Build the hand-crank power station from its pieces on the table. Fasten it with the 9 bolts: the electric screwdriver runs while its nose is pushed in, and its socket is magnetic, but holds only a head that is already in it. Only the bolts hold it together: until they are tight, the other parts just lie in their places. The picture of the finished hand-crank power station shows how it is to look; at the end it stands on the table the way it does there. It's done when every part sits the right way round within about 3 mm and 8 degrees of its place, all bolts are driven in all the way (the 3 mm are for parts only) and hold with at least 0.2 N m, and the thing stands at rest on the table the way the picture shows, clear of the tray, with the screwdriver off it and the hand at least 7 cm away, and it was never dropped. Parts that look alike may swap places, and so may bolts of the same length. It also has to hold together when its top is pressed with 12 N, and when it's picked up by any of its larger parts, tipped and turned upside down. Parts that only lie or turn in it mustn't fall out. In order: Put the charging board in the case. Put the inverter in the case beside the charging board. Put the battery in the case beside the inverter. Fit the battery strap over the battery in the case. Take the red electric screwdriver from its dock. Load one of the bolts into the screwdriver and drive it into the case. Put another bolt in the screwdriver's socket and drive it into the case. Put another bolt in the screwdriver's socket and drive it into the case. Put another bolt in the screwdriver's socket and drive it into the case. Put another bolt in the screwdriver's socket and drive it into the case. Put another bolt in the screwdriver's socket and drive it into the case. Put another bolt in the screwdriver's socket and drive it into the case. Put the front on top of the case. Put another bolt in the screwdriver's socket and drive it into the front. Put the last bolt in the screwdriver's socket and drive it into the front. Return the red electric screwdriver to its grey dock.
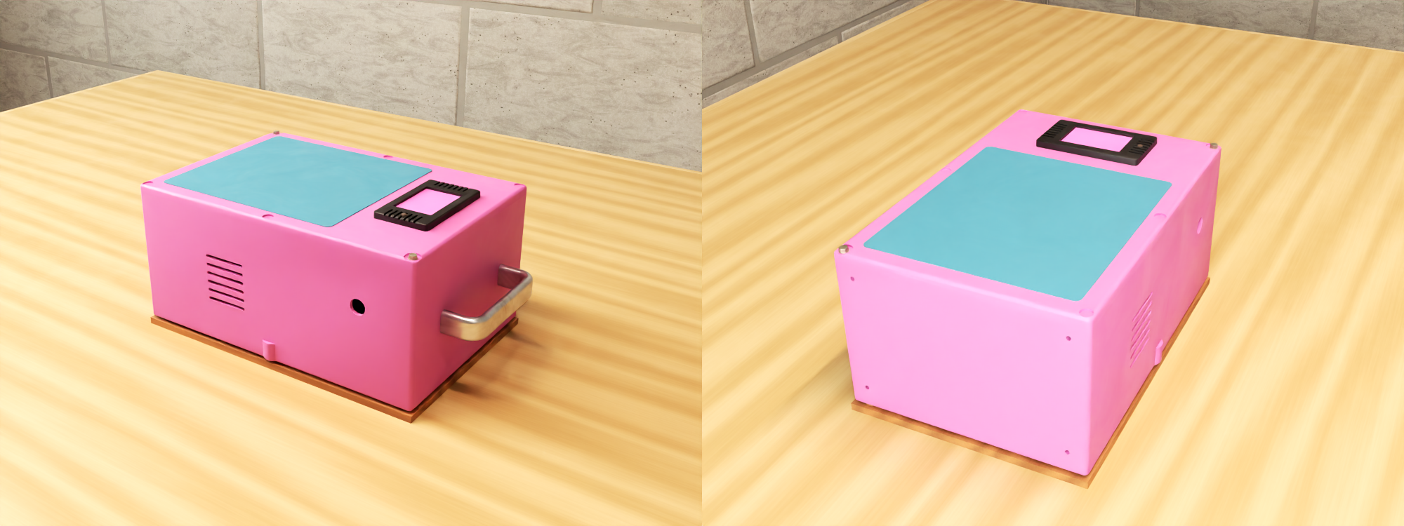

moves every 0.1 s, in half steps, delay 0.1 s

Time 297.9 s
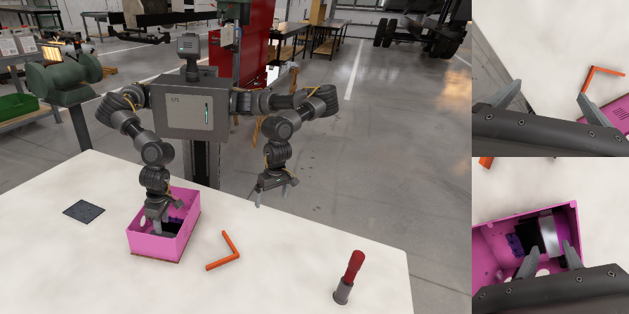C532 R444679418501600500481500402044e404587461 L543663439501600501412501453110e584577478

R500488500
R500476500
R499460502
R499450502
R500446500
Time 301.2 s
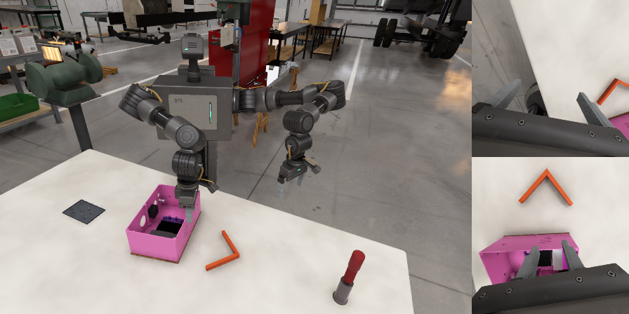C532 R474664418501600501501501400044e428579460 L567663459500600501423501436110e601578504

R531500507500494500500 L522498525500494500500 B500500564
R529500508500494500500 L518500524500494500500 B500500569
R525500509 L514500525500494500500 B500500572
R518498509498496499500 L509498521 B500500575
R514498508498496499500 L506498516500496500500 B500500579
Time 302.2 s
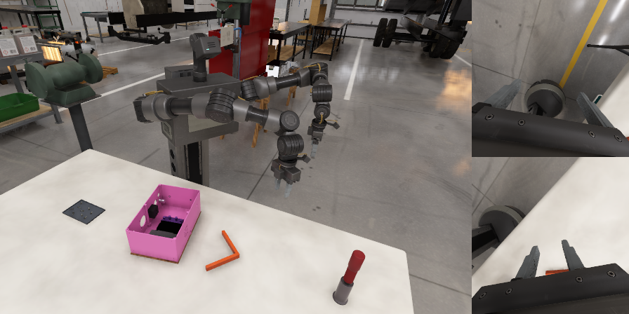C532 R559664457500600501561501420044e497582471 L609663545499600501476501403110e611582603

R497500497 L499498498 B500500578
R493500494 L500498492 B500500574
R493500490500502500500 L499500487500502500500 B500500571
R492498485 L500500484 B500500567
R490498485500504500500 L502498480500504500500 B500500561
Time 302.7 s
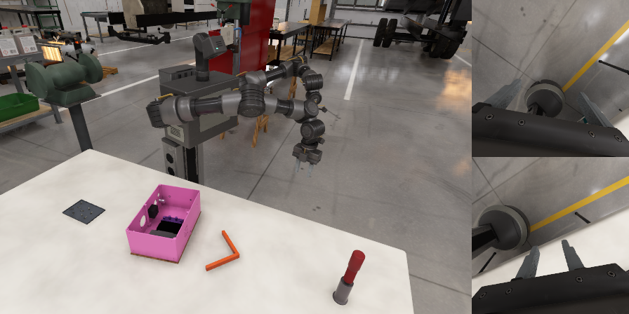C532 R585664490499600501581501441044e522581486 L608663589499600501505501400110e594582645

R487500480500504500500 L503498476500504500500 B500500556
R488500476500506500500 L504498472500506500500 B500500550
R487500472501506498500 L506500471500506500500 B500500543
R488500470501506498500 L509500469500506500500 B500500536
R488500468500506500500 L510500465501506498500 B500500529
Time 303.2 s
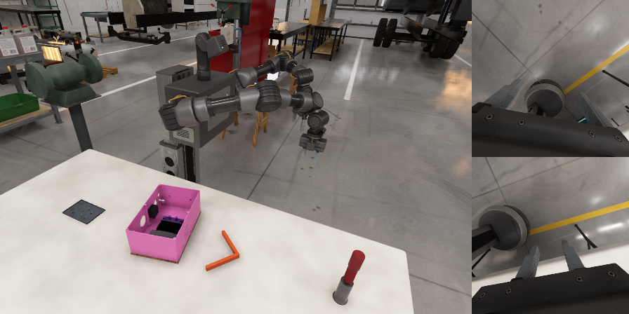C532 R596664512500600501589500455044e536580493 L602663614499600500521500402110e578580666

R486500467500506500500 L510498463501506498500e517484463 B500500520
R485498465500508500500 L513498462500508500500 B500500512
R486498461500508500500 L513498462500508500500 B500500505
R487500463502506501500 L510500463500506500500
R491500473502506501500 L508500471500504500500
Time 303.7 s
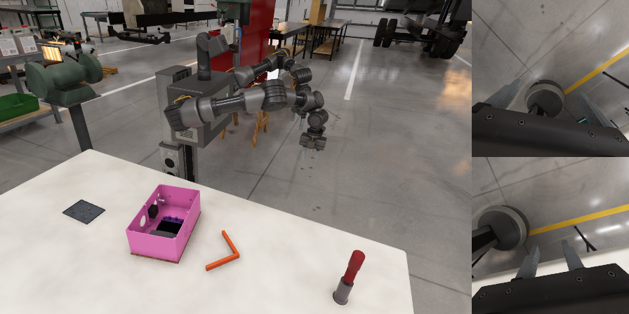C532 R596664513500600500590500456044e540577489 L602663614499600500522501402110e576577666

R494500486 L507500483500504500500
R496500493 L502500492
hold
hold
hold
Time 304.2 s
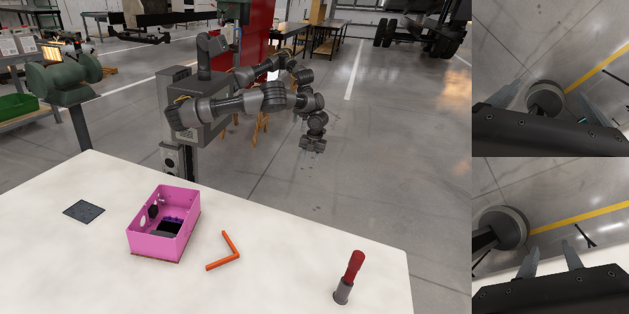C532 R595664509500600501588501453044e539577484 L603663610499600501519501402110e578577661

hold
hold
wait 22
B504500500
B514500499
B527500499
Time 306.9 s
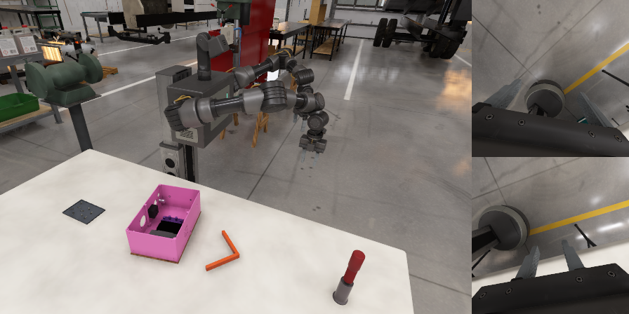C532 R595663509500600501588500453044e540577483 L604663610500600500519501402110e578577661

R506506493 L508504494 B539500499
B549500498
L505502495 B557500497
R501500498 B560500498
L501500498 B560500498
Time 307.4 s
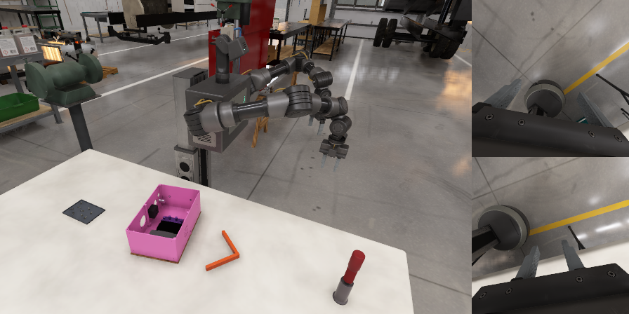C532 R619664498500600501588501453044e560577474 L628663599499600501518501402110e600577652

B557500497
B551500497
R498500499 B541500498
B530500499
R495494505 L493496504 B517500500
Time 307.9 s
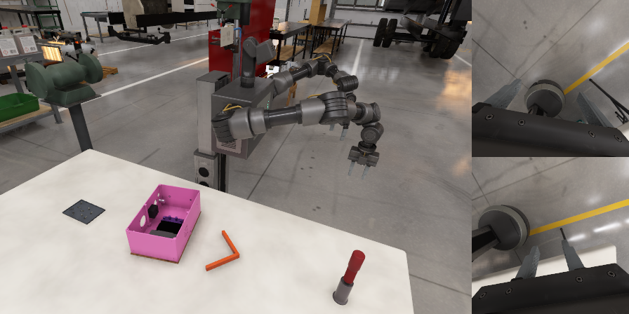C532 R645664486499600501588501452044e587577462 L655664587499600501518501402110e628577639

R495494505 B505500499
R492496500 L494496500 B500500493
R489496489500504500500 L499496489500504500500 B499500485
R491500473500506500500 L506500471500506500500 B500500477
R489504464500506500500 L511502460500506500500 B500500469
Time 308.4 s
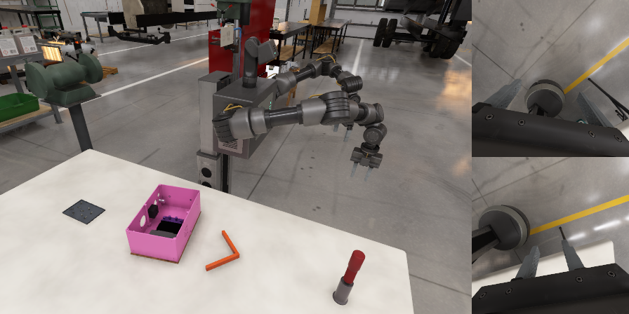C532 R643663480500600501585501448044e588577458 L658663581499600500513500401110e634577634

R484502462500508500500 L509500459500506500500 B500500462
R478498467500508500500 L504498462500508500500 B500500455
R477496471500506500500 L500496465501508498500 B500500448
R479498471500506500500 L500498465501508498500 B500500441
R479502471502506501500 L500500463500506500500 B500500436
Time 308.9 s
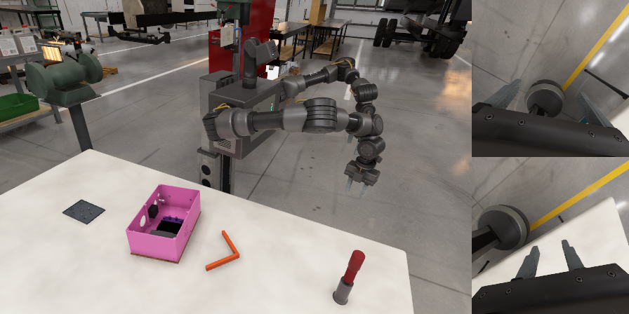C532 R625664451500600501571500430044e570575439 L662663545500600501489501401110e649576605

R480502476502506499500 L499500466500504500500 B500500432
R480500482500506500500 L497498474500504500500 B500500427
R481498486500504500500 L494498478500506500500 B500500424
R482498489500504500500 L493500481 B500500420
R486498492 L494500484500502500500 B500500419
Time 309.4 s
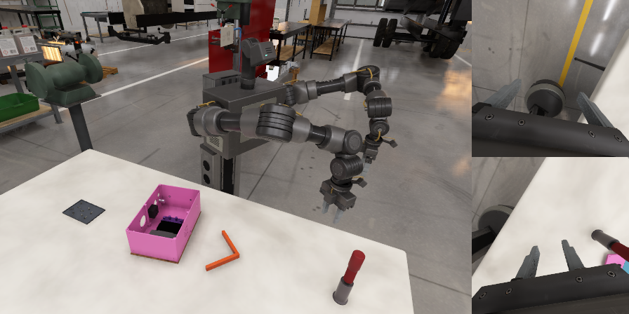C532 R589664419501600501545501411044e534575421 L655663496499600501458501409110e659576558

R489500495500502500500 L495498488500502500500 B500500420
R494500498 L497498495 B500500418
B500500420
R499498502 L499500502 B500500422
R503498503 L503500505 B500500423
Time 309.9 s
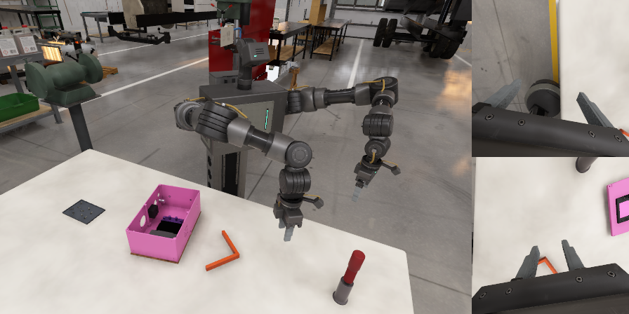C532 R545664400501600501514501401044e492575419 L632663452500600501431501427110e655576510

R508500502 L504500507498498499500 B500500427
R512500503500498500500 L507498510 B500500430
R515498504500496500500 L511498513500496500500 B500500435
R520498502500496500500 L517500515 B500500441
R525500501499496502500 L520500516500496500500 B500500447
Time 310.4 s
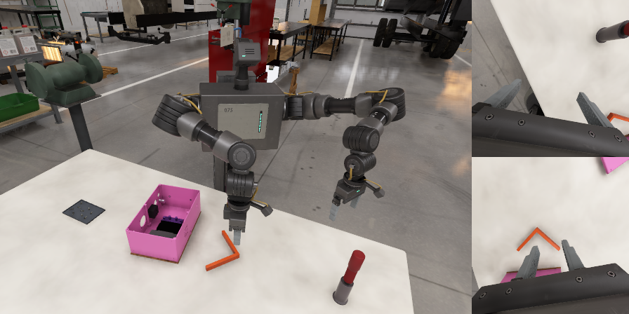C532 R508664396501600501489501401044e461575429 L605663425500600501416501446110e642576473

R529500500499494502500 L524500517500494500500 B500500453
R531498500498494499500 L528500520500494500500e519496520 B500500460
R534498499498494499500 L530500521500494500500 B500500468
R534500497500494500500 L530500521500492500500 B500500476
R538500496500492500500 L533500522500492500500 B500500484
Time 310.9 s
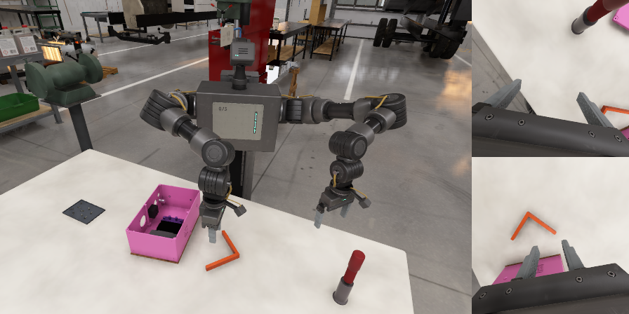C532 R492664397501600500479500402044e449575438 L592663416500600501410501456110e633576456

R540500497500492500500 L535500522500492500500 B500500492
R540500497500492500500 L533500522500494500500
R534500497500494500500 L528500520500494500500
R521500500500496500500 L519500514
R510500501 L510498507500498500500
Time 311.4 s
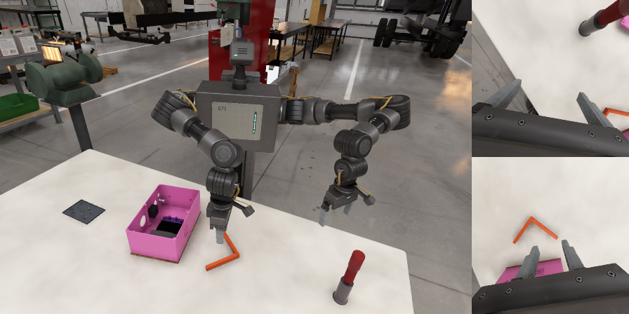C532 R499664396501600501483501402044e456577441 L597663419500600501412500452110e638577459

hold
hold
hold
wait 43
L500496500
L499490498500500500460e496486501
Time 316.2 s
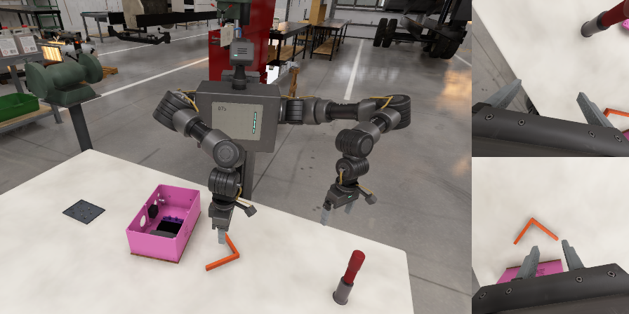C532 R500664396501600501483501401044e458577441 L598663420500600501413501452110e639577460

L499482487500496500460
L499472475500490500460e481474495
L501466452500480500460e466464486
L501462430500472500460
L502460411500466500472
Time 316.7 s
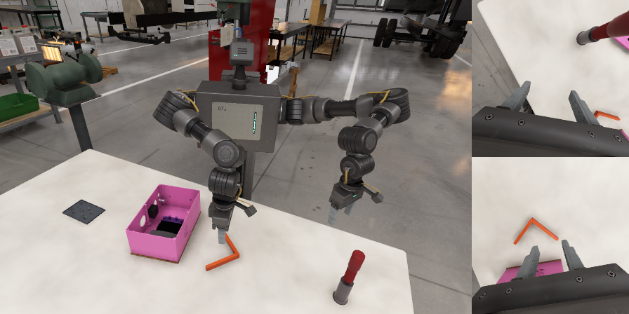C532 R500664396501600501483501401044e458577441 L598657412500600501418500443069e635572459

L506464404500464500500
L504464404498464499500
L502462409498464499500
L498464410500464500500e404490450
L494468409500464500500e382496446
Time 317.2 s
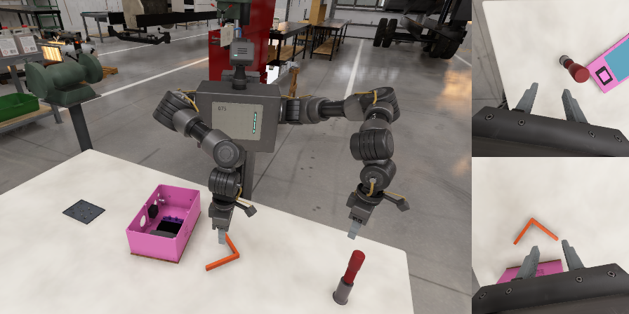C532 R500664396501600501483501401044e458577441 L599647388499600501440500420048e618569447

L493480421498470499500
L493494442499478498500
L497506466499488498500
L498514485498494499500
L499514498
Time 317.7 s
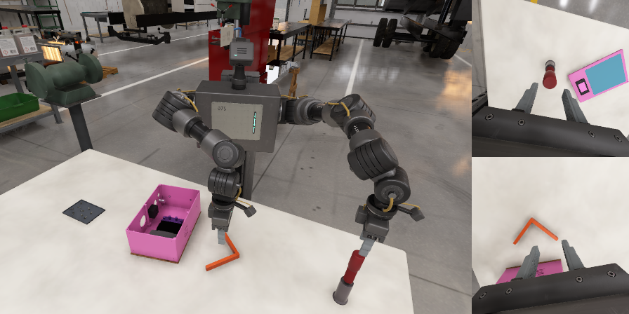C532 R499664396501600501483501401044e458577441 L598644373500600501458500409048e594572436

L499508502
L499504502
hold
L498502499
hold
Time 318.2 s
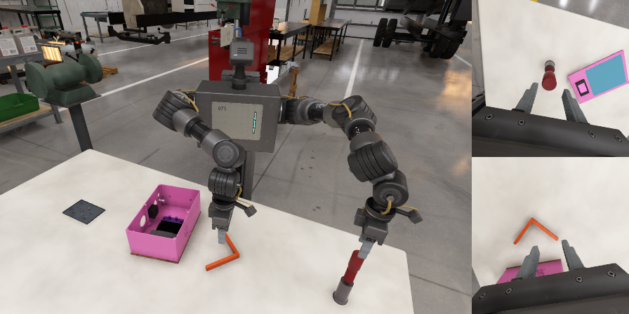C532 R500664396501600501483501401044e458577441 L597646373499600500458500409048e595573436

hold
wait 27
L501502502
L501506504
L503512505
L503520505
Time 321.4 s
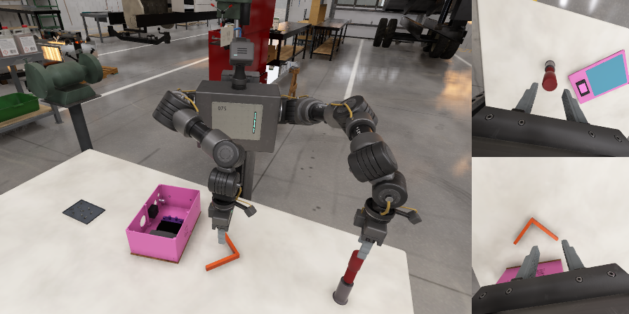C532 R500664396501600501483501401044e458577441 L597647373499600500458500409048e596574436

L501524504
L499526502
L500528500
L498532501
L499534502
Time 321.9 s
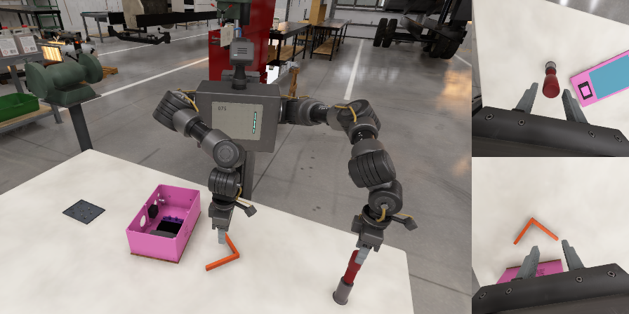C532 R500664396501600501483501401044e458577441 L598654374499600500458500409048e600576436

L500534500
L501532498
L498532499
L498530501
L499526502
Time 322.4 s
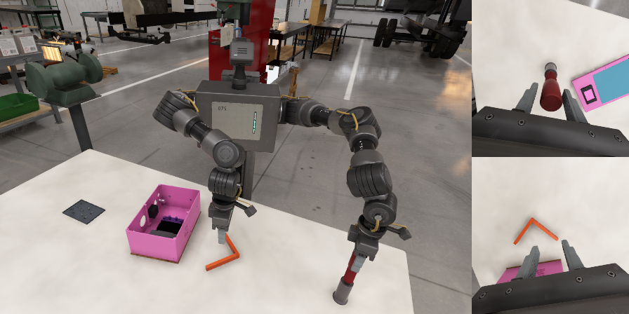C532 R500664396501600501483501401044e458577441 L597663374499600500458500409048e602581435

L502522501
L500518500
L500512500
L500510500
hold
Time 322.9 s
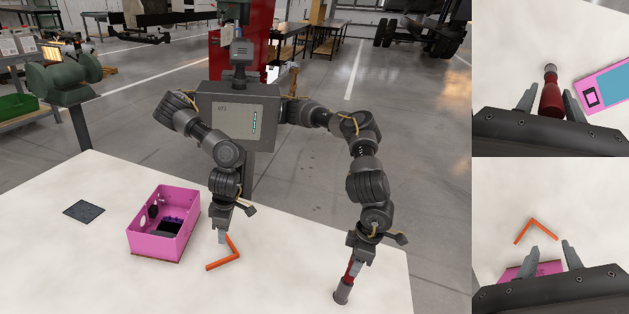C532 R500664396501600501483501401044e458577441 L598668374499600500458500409048e603584435

L500502500
L500502500501500498474
hold
L499500502500500500500
hold
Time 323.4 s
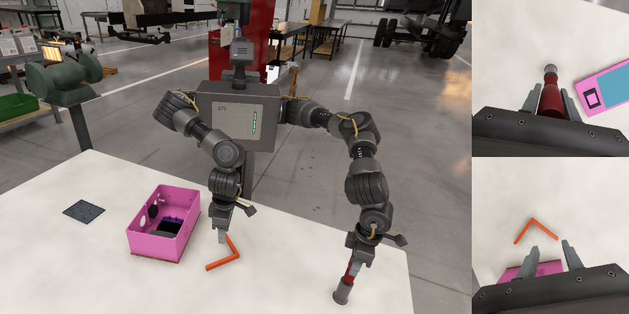C532 R500664396501600501483501401044e458577441 L598669374500600500458500409034e602585434

L501498502
hold
hold
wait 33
L501496502
L501492502
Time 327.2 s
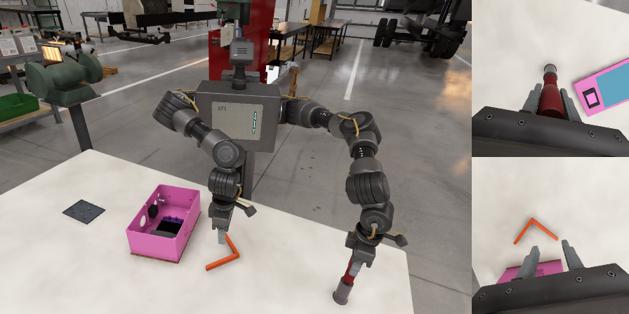C532 R500664396501600501483501401044e458577441 L598669374499600500458500409034e603585435

L501484502
L501474502
L500460500
L501448498
L499434498
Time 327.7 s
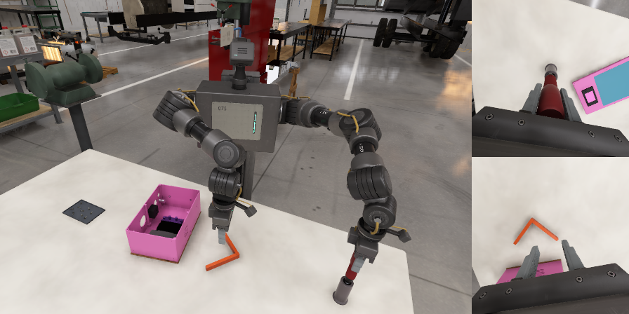C532 R500664396501600501483501401044e458577441 L598663374500600500459500409034e602583435

L498426499
L498422501
L495422503
L496424505e474454511
L497432512
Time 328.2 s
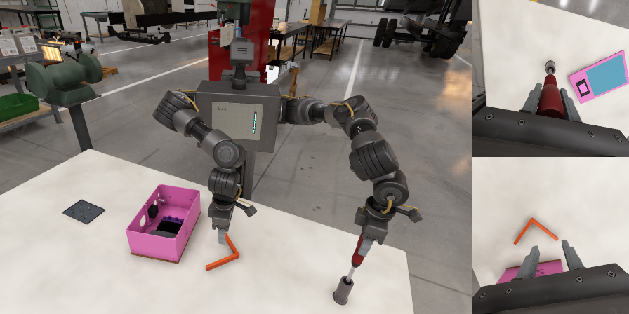C532 R500664396501600501483501401044e458577441 L598644374499600500458500409034e596573436

L495452526e517450528
L490476543
L482500565
L474514580
L470522593e583480552
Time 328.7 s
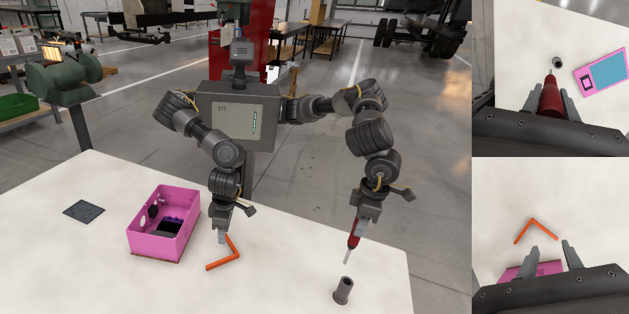C532 R500664396501600501483501401044e458577441 L595638384500600500459500409034e604562444

L468524601
L464528606
L465528602e555504532
L472528600
L476524595
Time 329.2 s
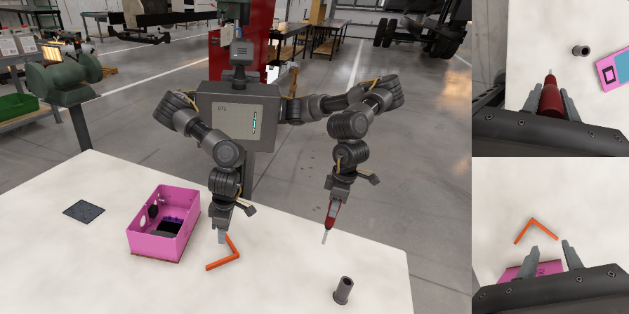C532 R500664396501600501483501401044e458577441 L586645410500600500458500409034e623561455

L478522587
L477520575
L482516555e510502509
L490510537
L495504517502500501500
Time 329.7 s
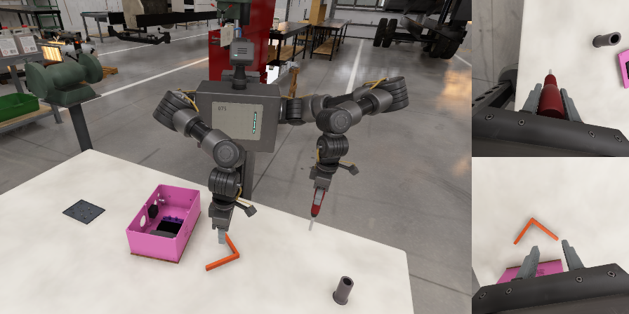C532 R500664396501600501483501401044e458577441 L582650429500600500458500409034e631563460

hold
hold
hold
hold
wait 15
R502500501 L499498502 B500500503
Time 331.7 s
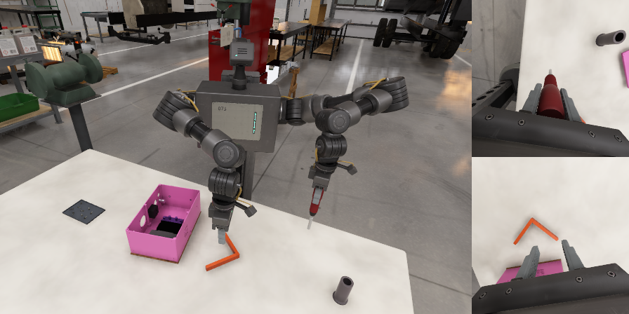C532 R500664396501600501483501401044e458577441 L581651430500600501458500409034e631563460

R508500500500498500500 L505498505500498500500 B500500509
R521500500500496500500 L516498511500496500500 B500500518
R533498501500494500500 L526498518500494500500 B500500527
R541498503500492500500 L533498524499492502500 B500500536
R543498504500492500500 L532498526500492500500 B500500543
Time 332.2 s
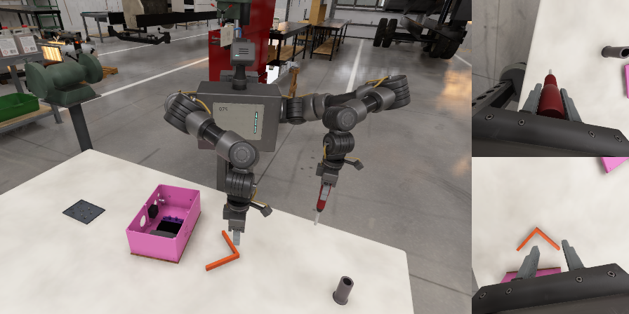C532 R514664396501600501493501400044e467578439 L591651438500600501467501405034e637563468

R538498504500492500500 L528498525500494500500 B500500549
R534500505500494500500 L521496520500494500500 B500500556
R531500507498494499500 L519496522500494500500 B500500562
R529500508498494499500 L518498524500494500500 B500500567
R526498509500494500500 L516498523500494500500 B500500572
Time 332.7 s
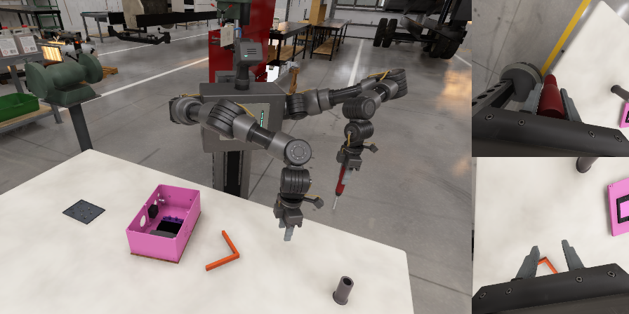C532 R554664403501600501520501402044e498580437 L618651464499600500494500400034e655566503

R525498509500496500500 L513496520500494500500 B500500576
R522498510500496500500 L509496519 B500500579
R514498510498496499500 L504498516500496500500 B500500579
R507498506 L501498511 B500500580
R503500503 B500500580
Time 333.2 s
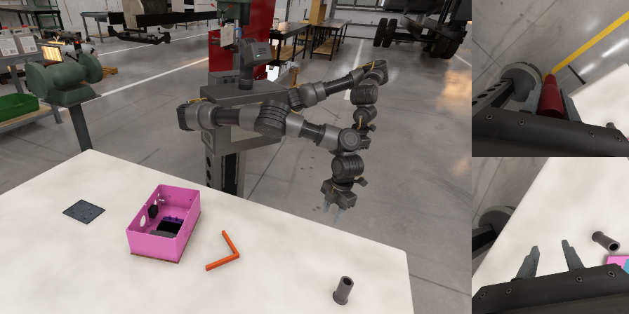C532 R599664425501600501552501414044e535581444 L638651504499600500528500404034e663568553

R501500502 L499496502 B500500581
R499498502 B500500578
R495498496 L497496497 B500500575
R490500491500502500500 L495496488501502498500 B500500572
R489500487 L496496484 B500500568
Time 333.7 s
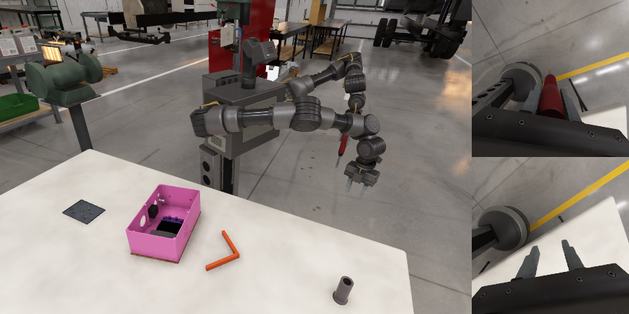C532 R630664457500600501575501433044e564581456 L644651544499600500555500417034e653568599

R488498484500504500500 L499496481500504500500e501488482 B500500562
R487498480500504500500 L500498479500506500500 B500500556
R486500475500506500500 L501498475500506500500 B500500549
R485500471500506500500 L502498471500506500500 B500500543
R484500469500506500500 L505496468500506500500 B500500535
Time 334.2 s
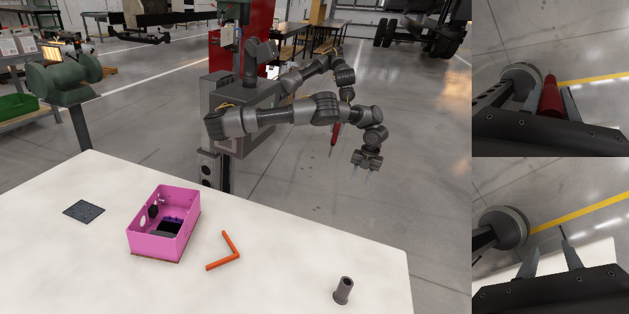C532 R644664480500600501585501448044e581580466 L642651568499600499569500427034e638566625

R482500466502506501500 L505496466500506500500 B500500526
R481500464502508501500 L504496464500506500500 B500500517
R482498462500508500500 L504496462500508500500 B500500509
R482498462500508500500 L504498462500508500500
R484500467500506500500 L505498468500508500500
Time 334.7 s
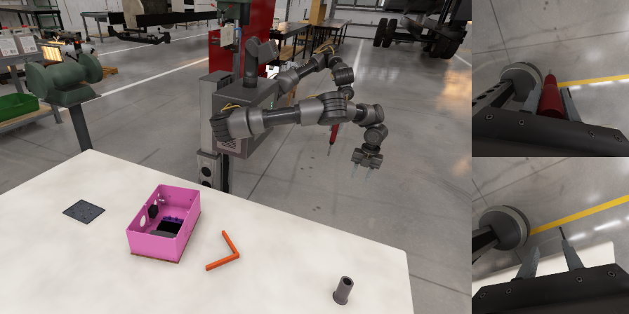C532 R644664481500600501586501449044e586578462 L642651569499600499570500428034e634564628

R487500478500504500500 L504498478
R493500490 L501498488
R497498497500502500500 L499498496
hold
R498500499
